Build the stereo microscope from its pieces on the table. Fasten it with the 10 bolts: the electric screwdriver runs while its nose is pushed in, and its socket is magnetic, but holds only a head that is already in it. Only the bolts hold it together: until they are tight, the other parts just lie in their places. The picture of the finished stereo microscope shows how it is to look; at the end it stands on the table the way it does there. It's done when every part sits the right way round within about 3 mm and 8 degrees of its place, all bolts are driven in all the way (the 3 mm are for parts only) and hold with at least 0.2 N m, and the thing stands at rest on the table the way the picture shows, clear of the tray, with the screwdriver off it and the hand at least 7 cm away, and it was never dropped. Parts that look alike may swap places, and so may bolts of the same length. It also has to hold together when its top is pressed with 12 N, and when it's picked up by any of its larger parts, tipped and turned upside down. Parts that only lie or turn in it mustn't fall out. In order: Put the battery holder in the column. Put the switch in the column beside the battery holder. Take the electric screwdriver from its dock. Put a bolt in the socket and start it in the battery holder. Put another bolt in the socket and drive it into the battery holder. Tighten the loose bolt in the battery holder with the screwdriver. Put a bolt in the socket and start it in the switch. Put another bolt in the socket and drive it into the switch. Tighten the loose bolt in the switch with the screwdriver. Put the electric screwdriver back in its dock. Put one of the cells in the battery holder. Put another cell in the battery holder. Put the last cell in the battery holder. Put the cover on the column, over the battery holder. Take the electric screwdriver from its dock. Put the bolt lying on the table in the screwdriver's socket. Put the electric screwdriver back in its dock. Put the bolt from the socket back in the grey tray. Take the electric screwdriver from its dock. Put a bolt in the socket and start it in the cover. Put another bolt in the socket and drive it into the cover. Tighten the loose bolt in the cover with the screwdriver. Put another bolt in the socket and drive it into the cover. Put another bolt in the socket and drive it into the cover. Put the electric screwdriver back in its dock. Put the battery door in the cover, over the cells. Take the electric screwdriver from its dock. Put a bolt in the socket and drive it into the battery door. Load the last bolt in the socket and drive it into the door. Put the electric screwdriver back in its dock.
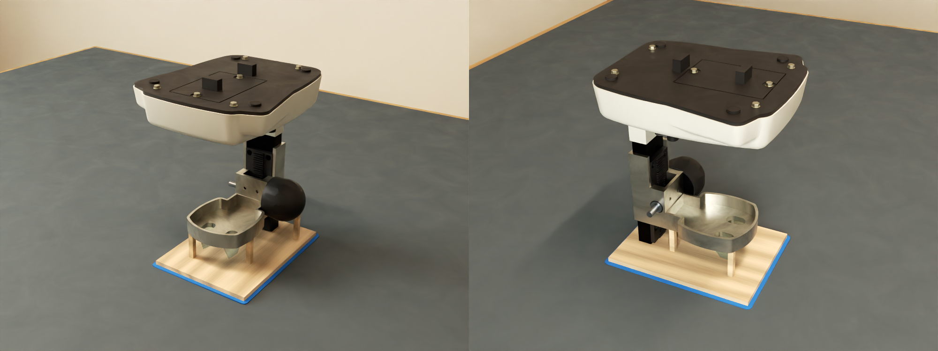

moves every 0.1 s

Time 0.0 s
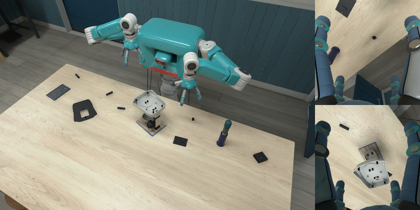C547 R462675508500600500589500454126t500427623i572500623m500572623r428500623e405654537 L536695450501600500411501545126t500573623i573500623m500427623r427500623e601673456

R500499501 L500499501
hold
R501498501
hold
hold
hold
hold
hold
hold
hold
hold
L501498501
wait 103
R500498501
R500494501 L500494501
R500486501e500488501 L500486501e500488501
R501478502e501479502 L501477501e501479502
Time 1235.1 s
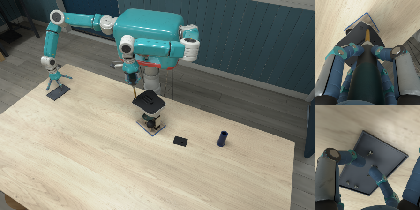C547 R313759546500600500563500422012t500487611i596500608m500512611r410500614e338653589 L464681464502600499420503560022t500517623i516500623m500481622r482500622e535637469

L501498501t501479487i467494476m503533477r528494482
Lt501479487i467494476m503533477r528494482
Lt501479487i467494476m503533477r528494482
Lt501479487i467494476m503533476r528494482
Lt501479487i467494476m503533476r528494482
Lt501479487i467494476m503533477r528494482
Lt501479487i467494476m503533477r528494482
L500497501t501479487i467494476m503533477r528494482
L501495500t501479487i467494476m503533477r528494482
L501494500i467494476m503533477r528494482
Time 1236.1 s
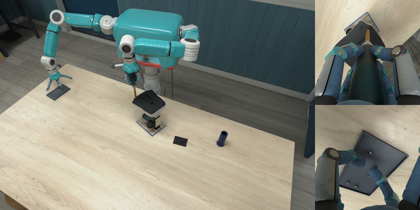C547 R313759546500600500563500422012t500487611i596500608m500512611r410500614e338653589 L464681464502600499420502560022t500517623i516500623m500481622r482500622e535637469

Li467494476m503533477r528494482
Li467494476m503533477r528494482
Li467494476m503533477r528494482
Li467494476m503533477r528494482
Li467494476m503533477r528494482
L500498502i467494476m503533477r528494482
L500499502i467494476m503533477r528494482
L500500501i467494476m503533477r528494482
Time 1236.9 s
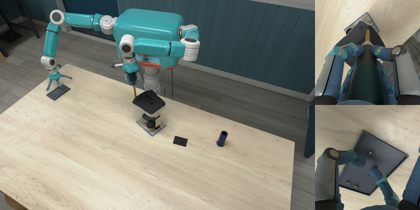C547 R313759546500600500563500422012t500487611i596500608m500512611r410500614e338653589 L464680464502600499420502560022t500517623i516500623m500481622r482500622e535637469

L501501501i467494476m503533477r528494482
L501501501t501479487i467494476m503533476r528494482
L500498501t501479487i467494476m503533477r528494482
Lt501479487i468494476m503533477r528494482
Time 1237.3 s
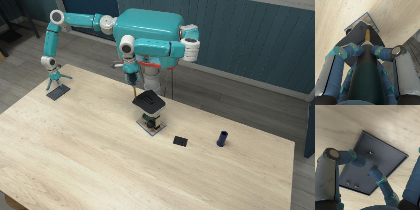C547 R313759546500600500563500422012t500487611i596500608m500512611r410500614e338653589 L464681464502600499420502560022t500517623i516500623m500481622r482500622e535637468

L501498501t501479487i467494476m503533477r528494482
L501498501i467494476m503533477r528494482
Lt501479487i467494476m503533476r528494482
Lt501479487i467494476m503533476r528494482
Lt501479487i467494476m503533477r528494482
Lt501479487i467494476m503533477r528494482
Lt501479487i467494476m503533477r528494482
Lt501479487i467494476m503533476r528494482
Lt501479487i467494476m503533476r528494482
L501496501t501479487i467494476m503533477r528494482
L501494501t501479487i467494476m503533477r528494482
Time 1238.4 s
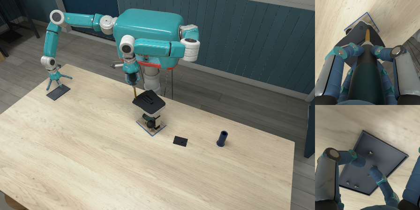C547 R313759546500600500563500422012t500487611i596500608m500512611r410500614e338653589 L464681464502600499420502560022t500517623i516500623m500481622r482500622e535637468

Li467494476m503533477r528494482
Lt501479487i467494475m503533476r528494481
Lt501479487i467494476m503533476r528494482
Lt501479487i467494476m503533476r528494482
Lt501479487i467494476m503533477r528494482
Lt501479487i467494476m503533477r528494482
L500498501i467494476m503533477r528494482
L500499501t501479487i467494476m503533476r528494482
